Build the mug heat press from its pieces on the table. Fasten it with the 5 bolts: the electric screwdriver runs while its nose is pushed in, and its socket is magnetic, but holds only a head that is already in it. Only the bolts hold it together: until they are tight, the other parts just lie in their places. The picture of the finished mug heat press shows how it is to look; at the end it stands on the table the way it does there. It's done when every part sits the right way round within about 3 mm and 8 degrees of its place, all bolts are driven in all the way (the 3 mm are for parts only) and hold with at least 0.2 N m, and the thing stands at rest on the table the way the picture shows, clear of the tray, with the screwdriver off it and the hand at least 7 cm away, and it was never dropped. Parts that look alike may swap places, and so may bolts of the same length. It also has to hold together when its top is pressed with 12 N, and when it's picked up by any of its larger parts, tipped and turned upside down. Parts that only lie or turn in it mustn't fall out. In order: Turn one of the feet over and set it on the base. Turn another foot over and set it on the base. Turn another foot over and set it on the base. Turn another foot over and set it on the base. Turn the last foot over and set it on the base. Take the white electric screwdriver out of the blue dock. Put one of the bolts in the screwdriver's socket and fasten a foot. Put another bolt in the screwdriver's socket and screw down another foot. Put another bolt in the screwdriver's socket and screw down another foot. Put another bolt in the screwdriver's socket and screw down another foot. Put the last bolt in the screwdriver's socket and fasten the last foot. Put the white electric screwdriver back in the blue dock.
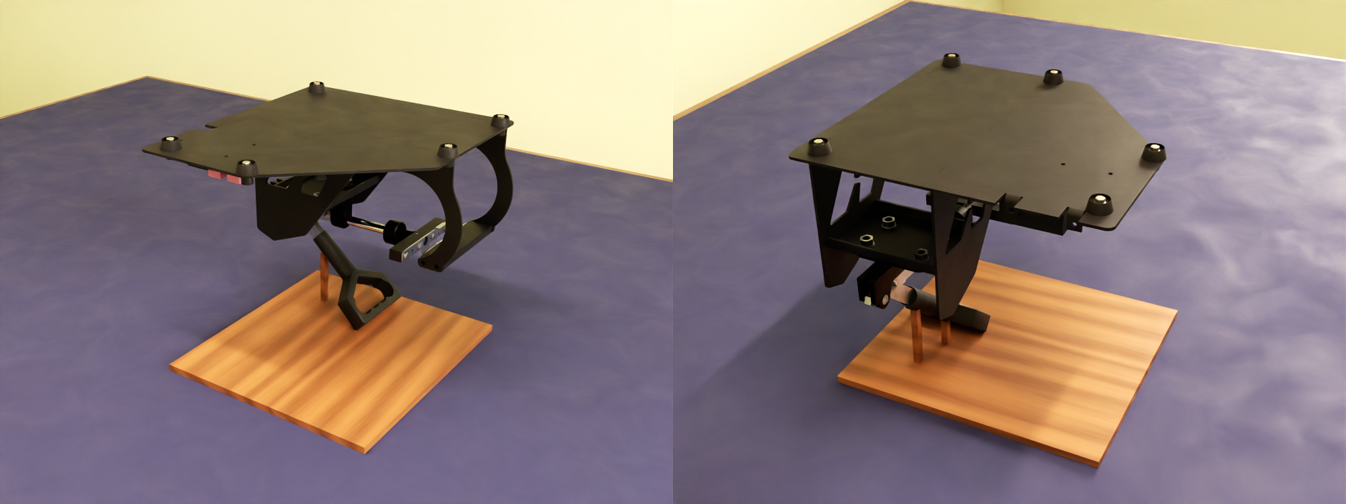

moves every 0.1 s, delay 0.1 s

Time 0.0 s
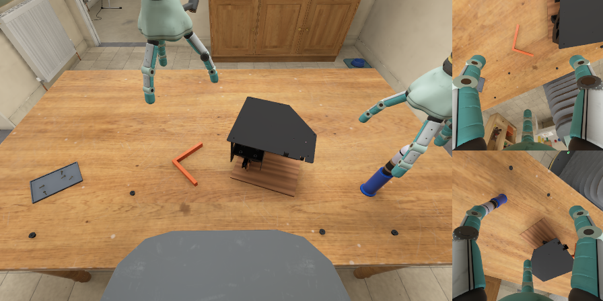C550 R589579320500600500400500499142t500418647i571541647m429541647e620492263 L475563353500600500600500501142t500582647i571459647m429459647e418516312

R499498499 L499499499
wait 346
R501498498
R504497497
R507495496501499500500
R511494495502499500500
R514492493
R517492491502499500500
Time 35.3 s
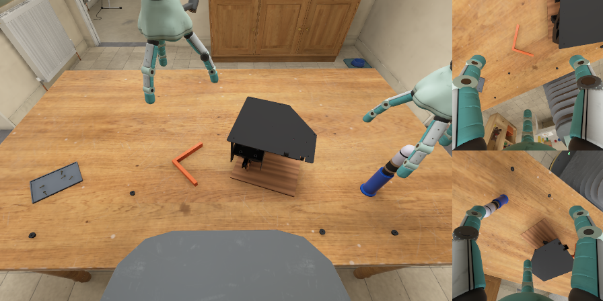C551 R592578320500600500400500498142t500418647i571541647m429541647e621492260 L475563353500600500600500501142t500582647i571459647m429459647e418516312

R519491490502498500500
R521491489502497500500
R523490487502497501500
R525491486503496501500
R525492484503496502500
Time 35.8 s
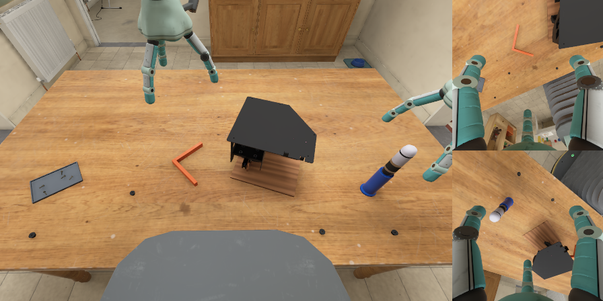C550 R600575316499600503400500495142t500418647i571541647m429541647e626494252 L475563353500600500600500501142t500582647i571459647m429459647e418516312

R525494482503495502500e516516473
R524496481502494502500
R523499481502493503500e518523473
R522501481503492504500
R519504481503490505500e518532475
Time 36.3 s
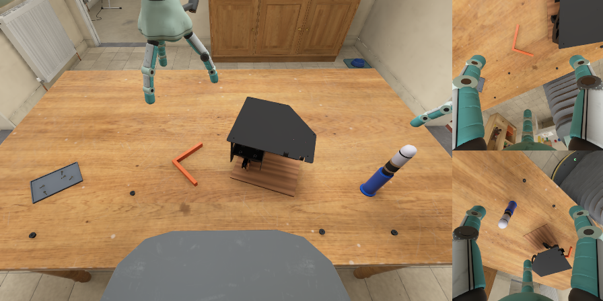C551 R607577308495600507401496488142t500418647i571541647m429541647e629505237 L472567351500600500600500501142t500582647i571459647m429459647e415520311

R516506481503488505500e518534477
R512509483503487505500e517537482
R508511485503485506500e516539486
R504514488503484506500e515541490
R500514491503482507500e515543495
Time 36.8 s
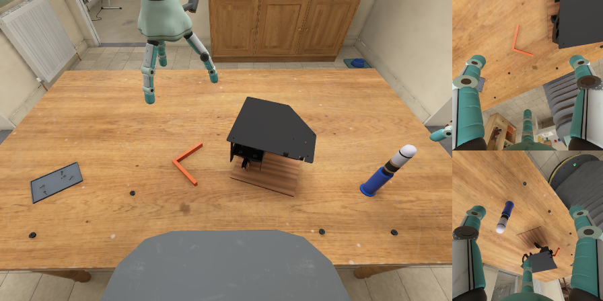C550 R617576303486598510405489471142t500418647i571541647m429541647e640515228 L475563353500600500600500501142t500582647i571459647m429459647e418516313

R496515494504480506500e514544500
R492514497504478506500e513544506
R488514501505476506500e511543511
R485512504505475505500e509541517
R482511507505474505500e507539522
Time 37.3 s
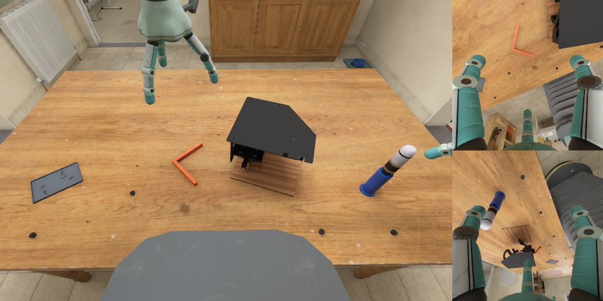C551 R612587299474596510418483445142t500418647i571541647m429541647e642536224 L472567351500600500600500501142t500582647i571459647m429459647e415520311

R480508510506472503500e505536527
R478505512506471503500
R476501513507471502500
R476498514507471500500e500521537
R476495514507470499500e498516538
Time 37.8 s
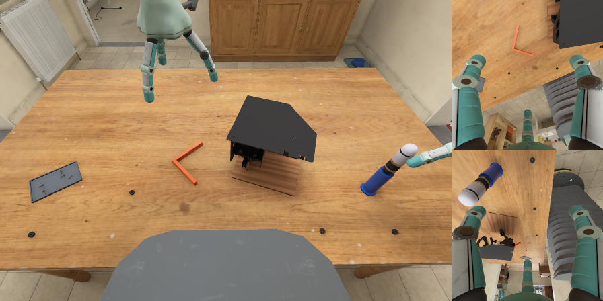C550 R607585306465594505447485417142t500418647i571541647m429541647e647544236 L475562353500600499600500501142t500582647i571459647m429459647e418515312

R476492515507470498500e496510540
R477490514507471497500e495504540 Le501501501
R478487514507472496500e493499539
R479484513507472494500e492494539
R479475514507470492500e490485541 Le503502499
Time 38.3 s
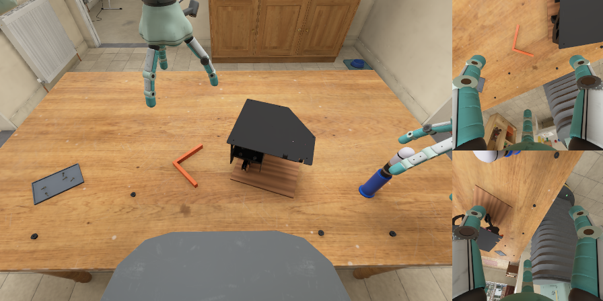C551 R596591309466594500482493402142t500418647i571541647m429541647e643556247 L472570351500600500600500501142t500582647i571459647m429459647e414522311

R481477513506472492500
R484478510505475491500e489480532 L498500498
R486474509505477491500
R488476507505479491500e489475524
R490477505504481491500
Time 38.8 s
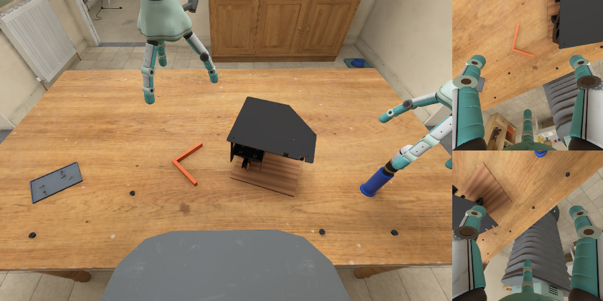C551 R592577317477597497520502402142t500418647i571541647m429541647e642544263 L475563353500600500600500501142t500582647i571459647m429459647e418516312

R492478504504483491500e490475517
R493479504503485492500
R494481503503487492500
R495482502503488493500e491479510
R496483501502490493500
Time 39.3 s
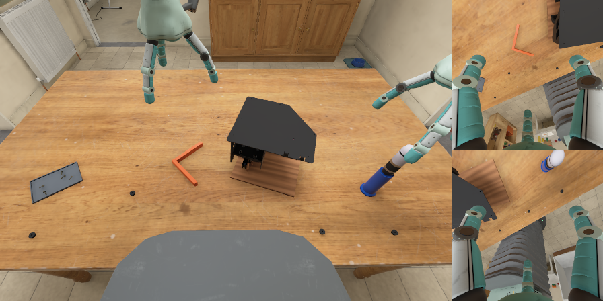C550 R590569319490599498543502410142t500418647i571541647m429541647e639534270 L475563353500600500600500501142t500582647i571459647m429459647e418516312

R497484500502492494500
R497486500501493495500
R498489499501495496500
R498491499501496496500
R499494499501497497500
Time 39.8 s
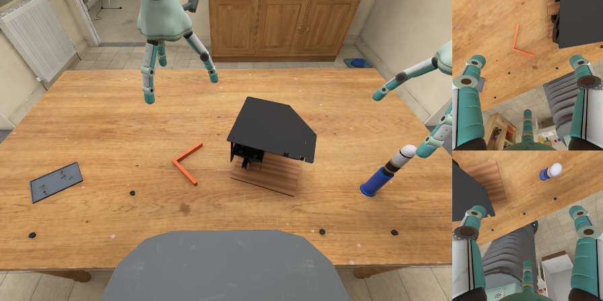C550 R589563320498600499554501416142t500418647i571541647m429541647e636528272 L475563353500600500600500501142t500582647i571459647m429459647e418516312

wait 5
R498498499
hold
hold
hold
hold
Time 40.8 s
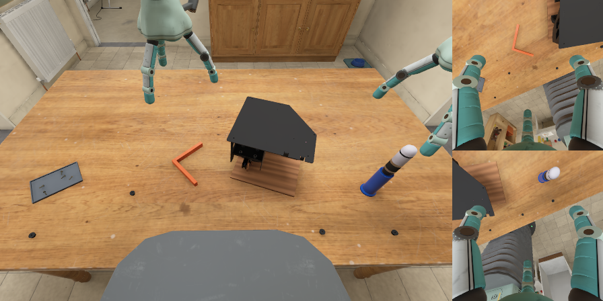C551 R589562320501600500556500417142t500418647i571541647m429541647e635526273 L475563353500600500600500501142t500582647i571459647m429459647e418516312

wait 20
L499500498t500495500i496503500m504503500
L501504494
L503512489t500490500i492505500m508505500
L507523481t500490500i490505500m510505500
L511534474500501500500t500491500i490505500m510505500
L514543467t500493500i490505500m510505500
L516548463t500495500i490506500m510506500
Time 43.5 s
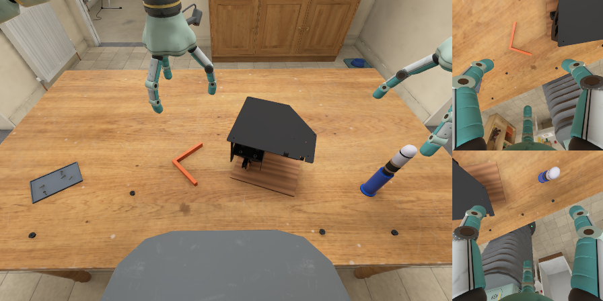C550 R589562320501600500556500417142t500418647i571541647m429541647e635526273 L477570348500600500600500501120t500568647i559466647m441466647e416520313

L518550460500502499500t500495500i490506500m510506500
L519550460t500494500i490506500m510506500
L519550459500502499500t500492500i490506500m510506500
L518550459500502500500t500492499i490506498m510506498
L518550459500502500500t500491500i490506494m510506494
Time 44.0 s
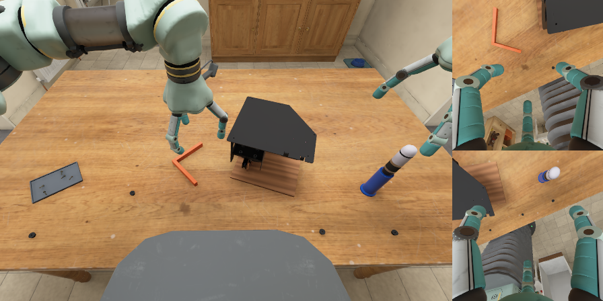C550 R589562320501600500556500417142t500418647i571541647m429541647e635526273 L484590333500600500600500499091t500559647i544475647m456475647e416534317

L518550460500502500500t500491500i490506490m510506490
L520551461500502499500t500491500i489506488m511506488
L521552461500502499500t500489494i490506491m510506491e522545508
Re499498500 L521552462t500488490i491505495m509505495
L519553462500502500500t500488488i492505499m508505499
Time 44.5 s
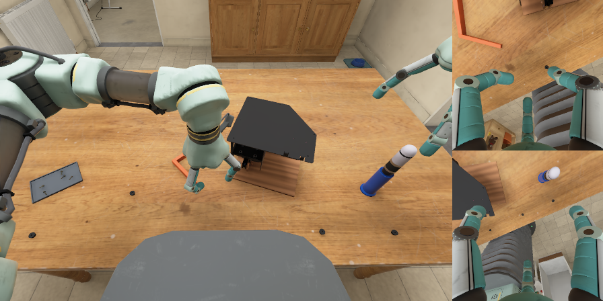C550 R589562320501600500556500417142t500418647i571541647m429541647e635526273 L493611317500600500600500496055t500544645i527484634m473484634e423549321

L516553462t500488491i495503500m505503500
L513556463t500491495i497502500m503502500
L512555469500501499500t500493499e518548495
L510549478t500495500
L507538487500501499500t500495500
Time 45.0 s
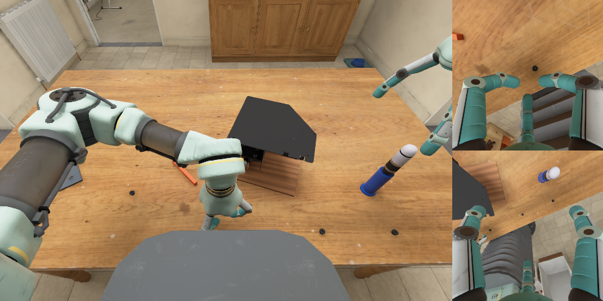C550 R589561320501600500556500417142t500418647i571541647m429541647e635525273 L499634303500600500600500494032t500527633i520489633m480489633e433567322

L503526493t500501500
L500514497t500498500
hold
hold
hold
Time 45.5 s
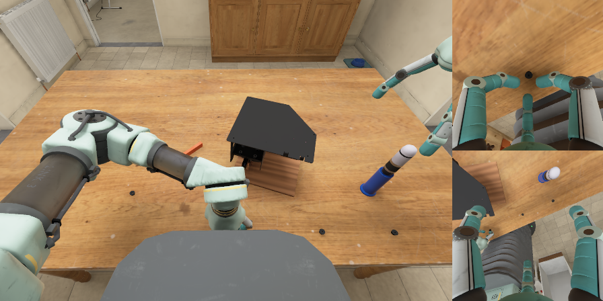C550 R589562320501600500556500417142t500418647i571541647m429541647e635525273 L501645300500600500600500493029t500523633i519489633m481489633e435576320

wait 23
L499500499
L499502500
L499504500
L499505500
L499505499
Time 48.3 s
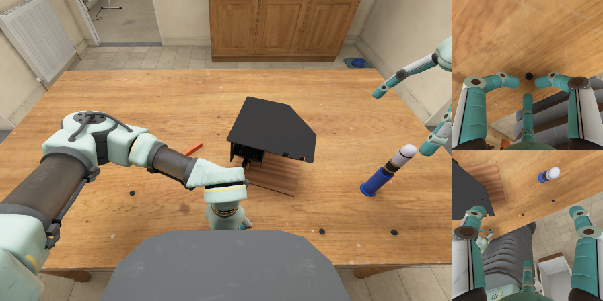C550 R589562320501600500556500417142t500418647i571541647m429541647e635525273 L501646300500600500600500493028t500522633i519489633m481489633e435577320

L500505498
L500506498
L500505498
L499505499
L499504499
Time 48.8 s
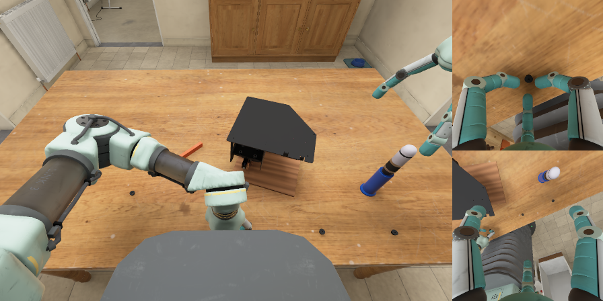C550 R589562320501600500556500417142t500418647i571541647m429541647e635525273 L501649300500600500600500493028t500522633i519489633m481489633e435579320

L499505499
L500505499
L501505499
L501505498
L500506498
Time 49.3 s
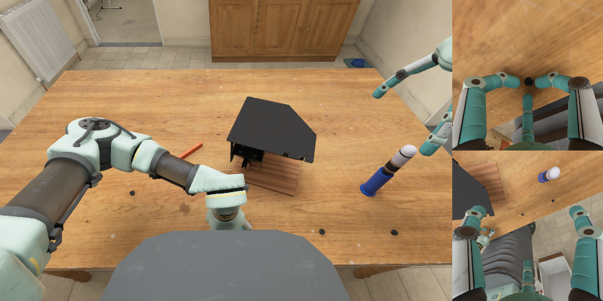C550 R589562320501600500556500417142t500418647i571541647m429541647e635525273 L502652300500600500600500493028t500522633i519489633m481489633e435580319

L499506499
L499506499
L499505500
L499505499
L499504499
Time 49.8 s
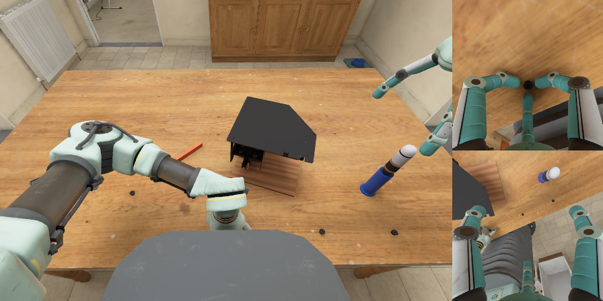C550 R589562320501600500556500417142t500418647i571541647m429541647e635525273 L502654300500600500600500493028t500522633i519489633m481489633e436582318

hold
L499501499
L499501499
hold
L499501499
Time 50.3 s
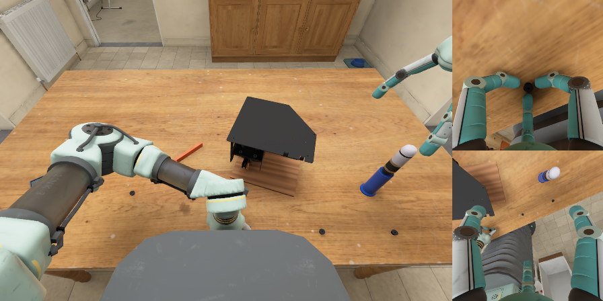C550 R589562320501600500556500417142t500418647i571541647m429541647e635525273 L502656300500600500600500493028t500522633i519489633m481489633e436583318

L499499499
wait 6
Lt500500499
hold
hold
L499498499i499500499m501500499
L500497499t500498499i496502498m504502498
L500496499
hold
Lt500498500
Li499501500m501501500
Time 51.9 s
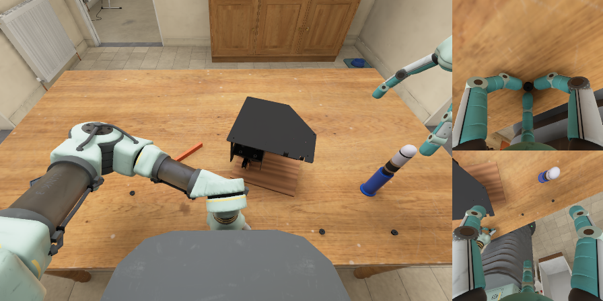C550 R589562320501600500556500417142t500418647i571541647m429541647e635525273 L502655300500600500600500493021t500519631i516491631m484491631e436583318

Li499501500m501501500
Lt500499500i498501500m502501500
Lt500498500
hold
Lt500498500i498501500m502501500
hold
Lt500499500
Lt500498500i499501500m501501500
Li499501500m501501500
Li498501500m502501500
Lt500499500
Lt500498500
Li498501499
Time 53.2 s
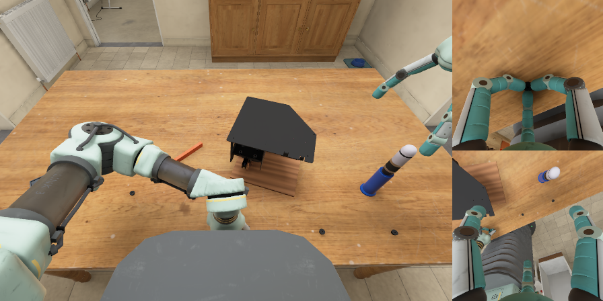C550 R589562320501600500556500417142t500418647i571541647m429541647e635525273 L502655300500600500600500493011t500514632i511494631m488493631e436582318

Lm502501499
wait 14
Lt500498499
Li497502499m503502499
L499499499
R497499499t500505500i496498500m504498500 L499498499
R492501500500499502500 L499496499m503502498
R484505501500498506500t500509500i492496500m508496500 L499493500i496501498m504502498
R470511502500496514500t500510500i490494500m510494500 L499487501t500497498i496502497m504502497
R458517503501494522500t500509500i491494500m509494500 L499480502500500499500i495502496m505502496
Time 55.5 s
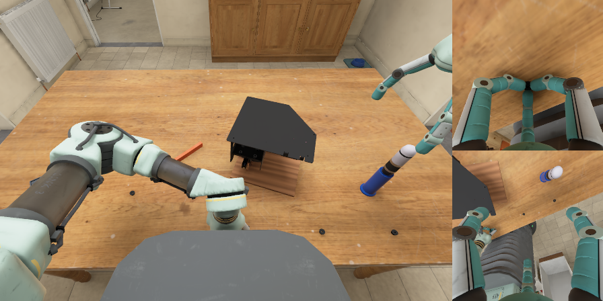C550 R587562320498600500557501418136t500424647i566538647m434538647e635526274 L502654300500600500600500493010t500514632i511494632m489494632e436582318

R449520506502491531500t500507500i491495500m509495500 L497471505500501496500t500496498i494503496m506503496
R444521508503490537500t500505500i491495500m509495500 L494462509500502491500
R444520509504490541500t500505500i491495500m509495500 L491454516501505483500
R445519508505490542500t500506500i491495500m509495500 L489448520501507475500
R447518508507491543500t500508500i491494500m509494500 L487446523503509468500
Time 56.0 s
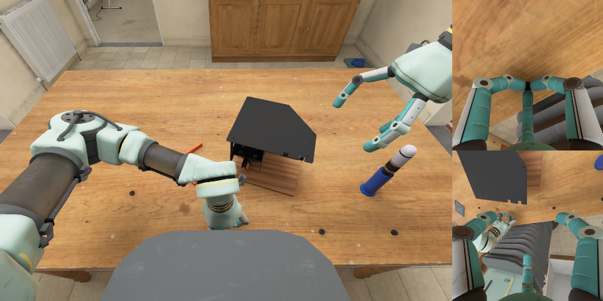C550 R566571323459591500561527426105t500437647i551529647m449529647e636539276 L501642303509600500599491491010t500513632i511494632m489494632e428575319

R447518507508491543500t500508500i490494500m510494500 L485445524504510464500
R448517507509492543500t500508500i490494497m510494497 L485449525505510461500
R448517507510494543500t500508500i490494492m510494492e497543501 L485453526506510460500
R445516507510496543500t500508500i490494488m510494488 L486456526507509460500
R442515507511497542500t500510497i490495489m510494489 L488456525509508459500
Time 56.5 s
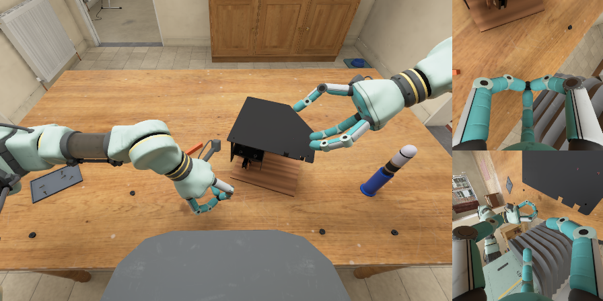C550 R544577326415553498543566438073t500449647i536520644m464520644e638556274 L497621312555584500582447477010t500513632i511494632m489494632e396575305

R440514505510499538500t500512492i490495493m510495493 L489455525510507459500
R441511504509500532500t500512489i491495497m509495497 L490453526510506459500
R446506501506501522500t500512489i494497499m506497499 L494450526511504459500
R454502500504501514500t500510493i495497500m505497500 L499448525511503460500i494502496
R465500498t500507497 L508448519510501463500
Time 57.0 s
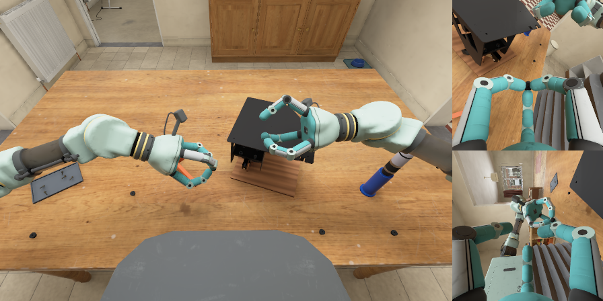C551 R516586327400506498506586449040t500467636i522513633m478512633e626584279 L492606321591542500539416461010t500513632i511494631m489494632e378587285

R474499497t500506499e486508516 L515452514509501468500
R483499497t500505500 L518462507506500477500
R490499498t500505500 L516474503504500485500
R495499499t500503499i498499499m502499499 L511484500502500492500
Rt500504498i495497497m505497497
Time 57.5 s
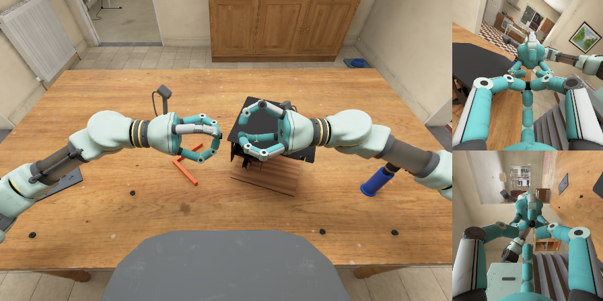C550 R509581328400500499501587450028t500477633i519511633m481511633e624584286 L500583329600503501503413451010t500513632i511494631m489494632e387596285

Rt500501500i500499500m500500499
hold
Ri502501501m498501501 L500499499
hold
hold
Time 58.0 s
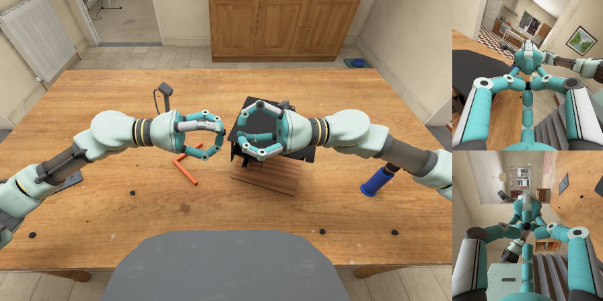C550 R508581328400500499501587450026t500479633i518510633m482510632e624584287 L501581329600500501500413450010t500513632i511494631m489494632e389597285

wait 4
Lm507503496
hold
hold
hold
Lm507503495
hold
hold
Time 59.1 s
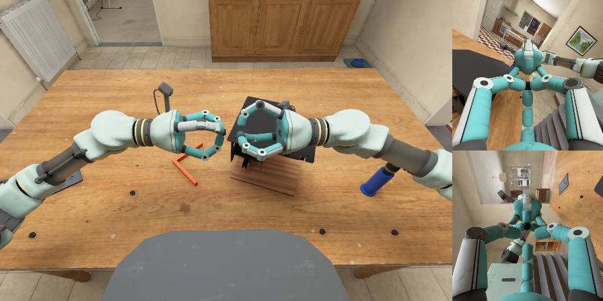C550 R508581328400500499501587450026t500479633i518510633m482510632e624584287 L501581329600500501500413450010t500513632i511494631m489493632e389597285

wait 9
R499498499
R497498499
R493498499
R488498500
R485499499
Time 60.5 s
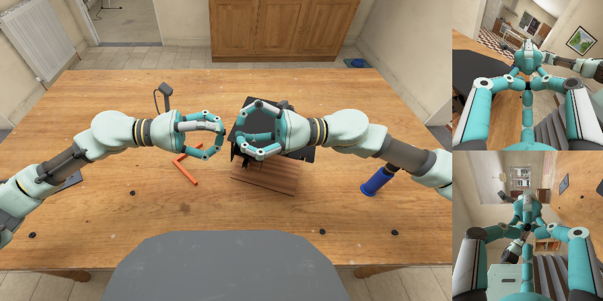C550 R507581328400500499501587450026t500479633i518510633m482510632e623584287 L501581329600500501500413450010t500513632i511494631m489493632e389597285

R485499499
R486499499
R488498498 Li493502496
R490498499
R491498499
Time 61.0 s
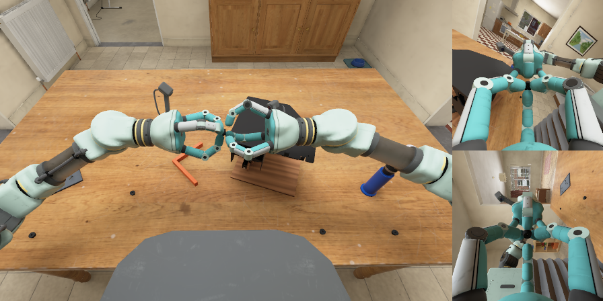C550 R501581329400500499501587450026t500479633i518510633m482510632e620585291 L501581329600500501500413450010t500513632i511494631m489493632e389597285

R493499499
R494499499
hold
hold
hold
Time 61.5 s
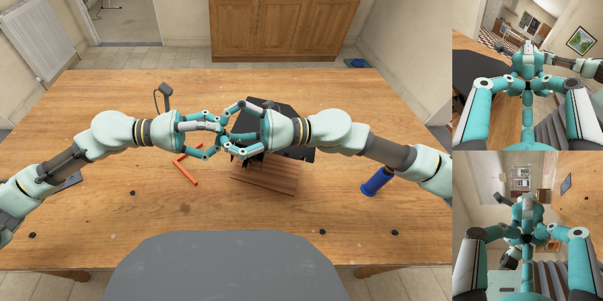C550 R499581329400500499501587450026t500479633i518510633m482510632e618585293 L501581329600500501500413450010t500513632i511494631m489493632e389597285

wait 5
Lt500497498
Li493501496
Rt500502500i499499500m501499500
R500499500t500503499i497499499m502499499
Rt500505498i495497497m505497498 Lm507503494
R499499500t500505497i493496496m507496496
R498499499t500503499i496498498m504498498
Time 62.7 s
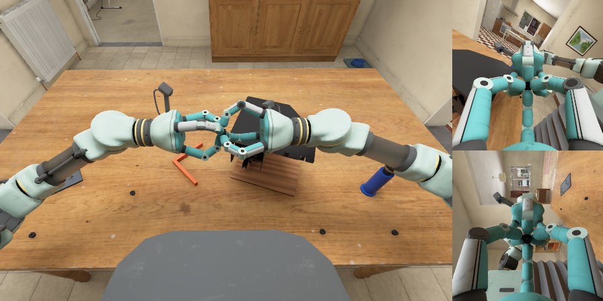C550 R499581329400500499501587450020t500482632i516509632m484509631e618585293 L501581329600500501500413450010t500513632i511494631m489493632e389597285

Rt500503499i496498498m504498498
R498498499
Rt500502499 Lm507503495
Rt500503499i497498499m504498499
R499499498i496498499
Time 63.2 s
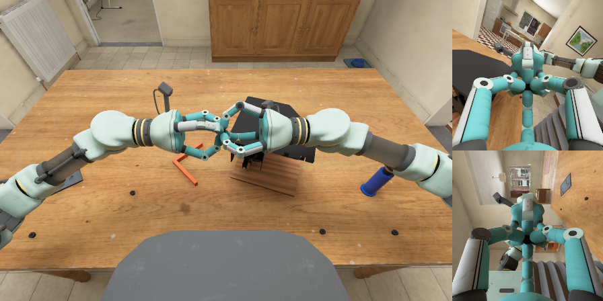C550 R498581329400500499501587450011t500486630i511507629m488507629e618585293 L501581329600500501500413450010t500513632i511493631m489493631e389597285

R498499498
Lm507503496
Rm504497498
Li494502496
hold
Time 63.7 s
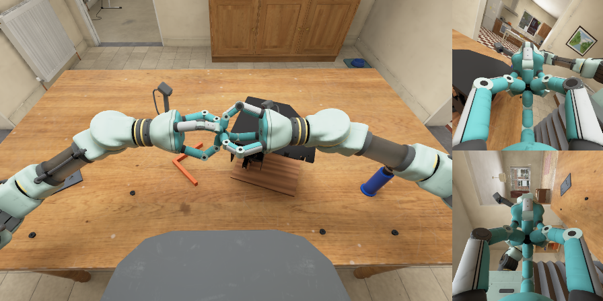C550 R498581329400501499501587450010t500486630i511506630m488507630e618585293 L501581329600500501500413450010t500513632i511493631m489493631e389597285

Ri496498498m504498498
hold
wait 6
Rt500502500
hold
hold
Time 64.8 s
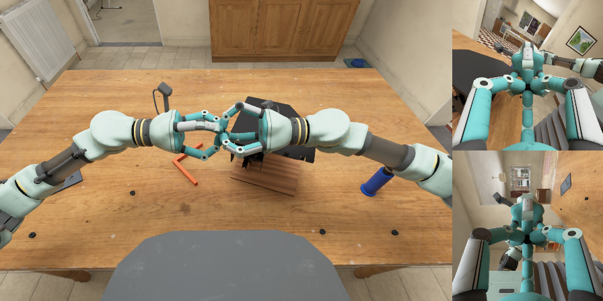C550 R498581329400501499501587450010t500486631i511506630m489507630e618585293 L501581329600500501500413450010t500513632i511493631m489493631e388597285

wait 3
Lt500498499i495502498m505502498
Lt500499499i499500499m502501499
Lt500501500i501500500m499500500
Lt500503500i502499500m498499500
Lt500504500i503498500m496498500
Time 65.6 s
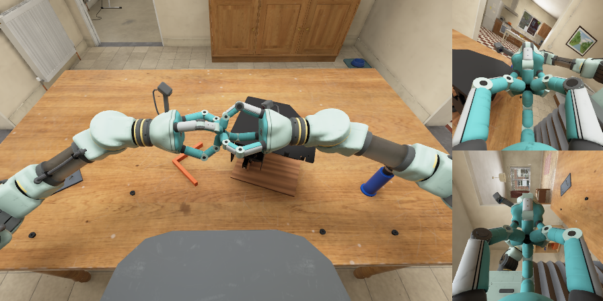C550 R498581329400500499501587450010t500486631i511506630m489507630e618585293 L501581329600500501500413450010t500514631i511493631m489493631e388597285

Ri496498497 Lt500505500i504497500m496497500
Li504498501m496498501
Rt500503498 Li503498501m497498501
Lt500501501m499499501
hold
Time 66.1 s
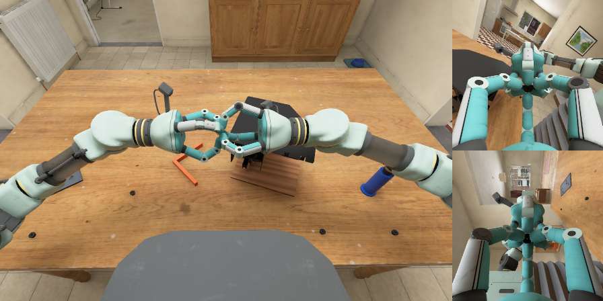C550 R498581329400500499501587450010t500486631i511506630m489507630e617585293 L501581329600500501500413450021t500519631i516491631m484491631e389597285

Lt500501501i501500501m499500501
Li501500501
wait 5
Ri495498497
Rt500502499
hold
hold
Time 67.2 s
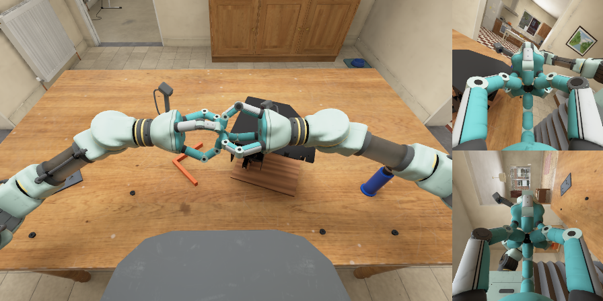C550 R498581329400500499501587450010t500486631i511506630m489507630e617585293 L501581329600500501500413450023t500520633i517490632m483490632e389597285

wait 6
Rm503498499
hold
Ri495497496
hold
Rm504498498
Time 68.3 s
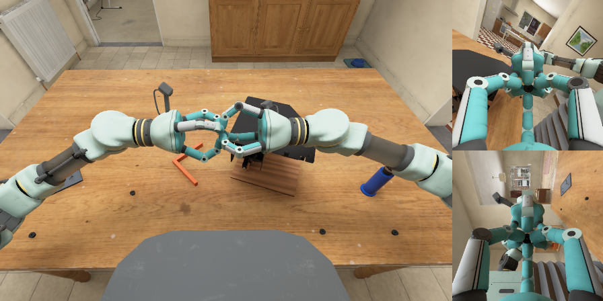C550 R498581329400500499501587450010t500486631i510506630m489507631e617585293 L501581329600500501500413450023t500520633i517490632m483490632e389597285

hold
hold
hold
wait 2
R502499499
R504498499 L498498498
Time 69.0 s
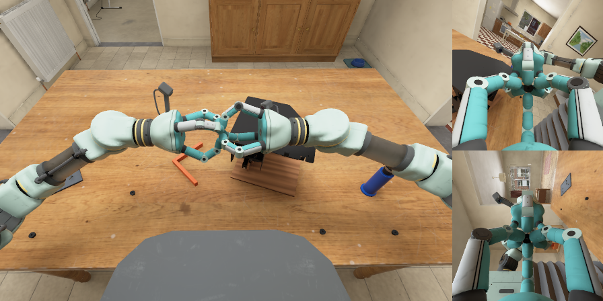C550 R498581329400500499501587450010t500486631i511506630m489507631e617585293 L501581329600500501500413450023t500520633i517490632m483490632e389597285

R509499499 L493498498
R514499499 L485498498500500501500
R523500500500500498500 L476499499499500504500
R531500502500500494500 L468498499498500509500
R539501507499500486500 L461497499495500522500
